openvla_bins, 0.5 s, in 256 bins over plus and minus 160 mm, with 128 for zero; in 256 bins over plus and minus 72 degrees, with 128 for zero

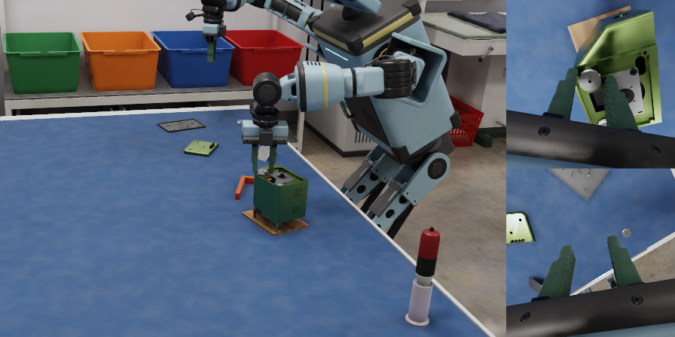R -143 -383 2424, -6 92 38, 12 -37 92, 39. L 26 -2 1786, -4 92 39, 100 1 8, 30. Base. Camera 807, 5 -93 -37

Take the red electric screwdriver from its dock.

128 128 128 128 128 128 89 128 124 126 128 128 128 70 128 128 128
